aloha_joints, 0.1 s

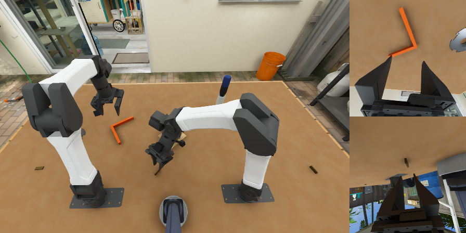R joints 59 17 108 45 43 -75, 166 60 810, -56 49 -67, -66 -75 0, 28. L joints 1 20 78 77 91 -2, 397 298 889, 8 1 -100, 6 100 1, 75. Camera -82 -2 1403, 66 -2 -75, -3 -100 0
[0.016, 0.352, 1.368, 1.346, 1.582, -0.040, 1.00, 1.027, 0.292, 1.880, 0.780, 0.747, -1.317, 0.38]

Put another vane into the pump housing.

[0.016, 0.352, 1.368, 1.346, 1.582, -0.040, 1.00, 1.027, 0.295, 1.889, 0.773, 0.747, -1.321, 0.32]
